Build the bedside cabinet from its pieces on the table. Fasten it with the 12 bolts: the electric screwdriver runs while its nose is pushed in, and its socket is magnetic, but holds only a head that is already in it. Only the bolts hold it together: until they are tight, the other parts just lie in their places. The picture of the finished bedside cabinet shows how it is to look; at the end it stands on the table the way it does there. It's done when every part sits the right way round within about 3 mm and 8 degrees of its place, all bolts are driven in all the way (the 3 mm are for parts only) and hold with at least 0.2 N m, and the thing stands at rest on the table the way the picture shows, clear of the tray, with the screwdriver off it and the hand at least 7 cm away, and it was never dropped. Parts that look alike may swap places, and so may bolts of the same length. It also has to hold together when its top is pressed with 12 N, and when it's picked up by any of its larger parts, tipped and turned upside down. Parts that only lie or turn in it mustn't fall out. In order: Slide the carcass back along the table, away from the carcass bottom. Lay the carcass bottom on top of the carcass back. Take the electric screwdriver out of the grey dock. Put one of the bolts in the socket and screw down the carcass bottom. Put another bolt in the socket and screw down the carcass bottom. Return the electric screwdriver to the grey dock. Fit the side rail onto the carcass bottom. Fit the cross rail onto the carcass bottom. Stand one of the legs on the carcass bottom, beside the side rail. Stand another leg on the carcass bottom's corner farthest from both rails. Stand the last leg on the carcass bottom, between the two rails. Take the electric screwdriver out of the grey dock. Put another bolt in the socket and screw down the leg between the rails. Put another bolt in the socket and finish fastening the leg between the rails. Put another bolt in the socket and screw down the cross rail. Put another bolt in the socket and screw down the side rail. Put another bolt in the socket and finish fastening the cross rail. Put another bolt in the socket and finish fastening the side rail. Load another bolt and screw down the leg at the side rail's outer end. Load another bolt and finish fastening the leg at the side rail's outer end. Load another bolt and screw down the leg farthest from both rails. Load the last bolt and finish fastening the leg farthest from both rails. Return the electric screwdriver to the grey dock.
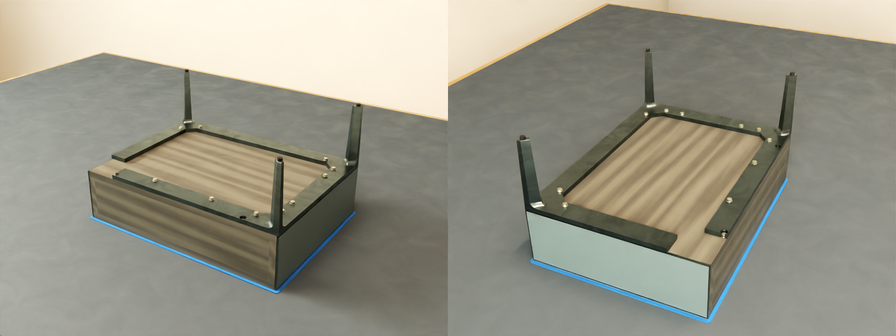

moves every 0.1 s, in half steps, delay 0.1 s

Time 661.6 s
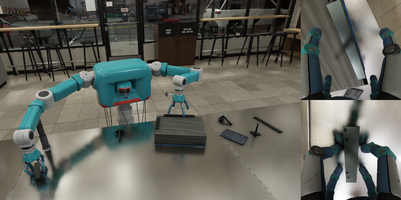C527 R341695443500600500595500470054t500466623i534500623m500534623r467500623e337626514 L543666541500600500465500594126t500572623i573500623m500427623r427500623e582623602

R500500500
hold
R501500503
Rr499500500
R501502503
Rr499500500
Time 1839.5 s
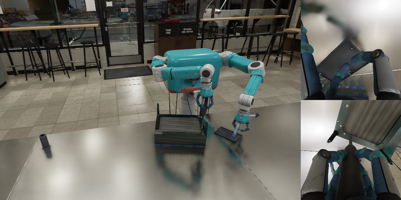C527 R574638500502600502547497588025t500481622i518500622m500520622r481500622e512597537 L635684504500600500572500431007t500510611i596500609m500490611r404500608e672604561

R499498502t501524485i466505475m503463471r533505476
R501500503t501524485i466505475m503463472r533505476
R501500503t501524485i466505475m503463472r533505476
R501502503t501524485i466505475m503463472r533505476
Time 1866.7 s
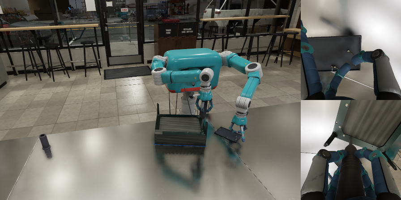C527 R574644501503600502548497588025t500481622i518500622m500520622r481500622e511602537 L632688504500600500600500496008t500511611i596500609m500489611r404500608e668607560

Rt501524485i466505476m504465474r532505478
Rt501524485i466505476m504464474r532505479
Rt501524485i466505476m504464474r531505479
Rt501524485i466505476m504464474r532505479
Rt501524485i466505476m504465474r532505479
Rt501524485i466505476m504465474r532505479
Rt501524485i466505476m504464474r532505479
Rt501524485i466505476m504464474r532505479
Rt501524485i466505476m504464474r532505478
Rt501524485i466505476m504465474r532505478
Rt501524485i466505476m504465474r531505479
Rt501524485i466505476m504464474r531505479
Rt501524485i466505476m504464474r531505479
Rt501524485i466505476m504464474r532505479 L500498500
Rt501524485i466505476m504465474r532505479 L500504500
Rt501524485i466505476m504465474r532505479 L500514500
Rt501524485i466505476m504464474r532505479 L498526499
Rt501524485i466505476m504464474r531505479 L499532497500502500500
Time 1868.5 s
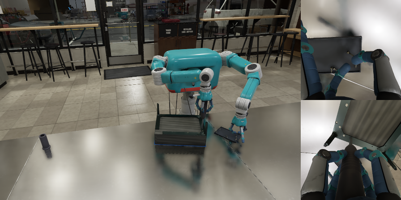C527 R574644501503600502548497588025t500481622i518500622m500520622r481500622e511602537 L632692504500600500600500496008t500511611i596500609m500489611r404500608e667609560

Rt501524485i466505476m504464474r531505479 L500530500
Rt501524485i466505476m504465474r531505479 L502522501
Rt501524485i466505476m504465474r532505479 L500516500
Rt501524485i466505476m504464474r532505479 L500510500
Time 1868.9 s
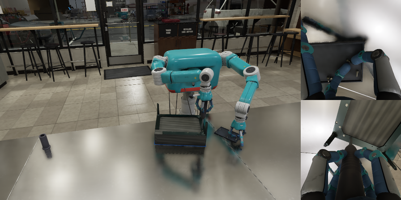C527 R574644501503600502548497588025t500481622i518500622m500520622r481500622e511602537 L632697504500600500600500495007t500510611i596500609m500490611r404500608e665613560

Rt501524485i466505475m504464473r532505478
Rt501524485i466505475m504464473r532505478 Lm500500501
Rt501524485i466505476m504464474r532505479
Rt501524485i466505476m504465474r531505479
Rt501524485i466505476m504464474r532505479
Rt501524485i466505475m504464473r532505478 Lt500501502m500499502
Ri466505476m504464474r532505479
Rt501524485i466505476m504464474r532505479
Rt501524485i466505476m504464474r532505479
Ri466505476m504464474r532505479
Ri466505476m504464474r532505479 Lm500498502
Ri466505476m504464474r532505479
Ri466505476m504464474r532505479
Ri466505476m504464474r532505479 Lt500502502
Ri466505476m504464474r532505479 L499506502
Ri466505476m504464474r532505479
Ri466505476m504464474r532505479 Lm500497503
Ri466505476m504464474r532505479
Ri466505476m504464474r532505479
Ri466505476m504464474r532505479 Lt500502503
Ri466505476m504464474r532506479 L500504500m500496503
Ri466505476m504464474r532506479 L501500498
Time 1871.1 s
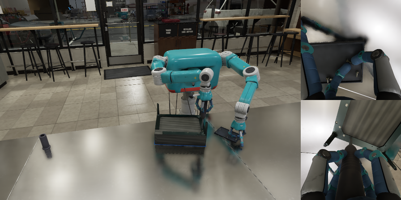C527 R574644501503600502548497588025t500481622i518500622m500520622r481500622e511602537 L632697504500600499600500495007t500510611i596500609m500490611r404500608e665613560

Ri466505476m504464474r532506479
Rt501524485i466505476m504464474r532506479 L501504498
Rt501524485i466505476m504464474r532506479 L501506498t500501502m500498502
R500514500t501524485i466505475m504464473r532506478 Lt500495500m500505500
Rt501524485i466505475m504464473r532506478
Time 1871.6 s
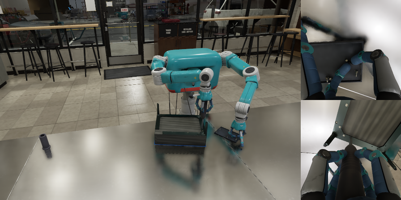C527 R574644501503600501548497588025t500481622i518500622m500520622r481500622e511602537 L632697503500600500600500495006t500509611i596500609m500490611r404500608e665613560

Rt501524485i466505476m504465474r532506479 L500506500t500495500m500505500
Rt501524485i466505476m504465474r531506478 Lt500497500m500505500
Rt501524485i466505476m504464474r532506479 Lt500499499m500502498r501500501
Rt501524485i466505476m504464474r532506479 Lt500497497i498500502m500505496r503500502
Rt501524485i466505476m504464474r532506479 L501502503i496500504r504500503
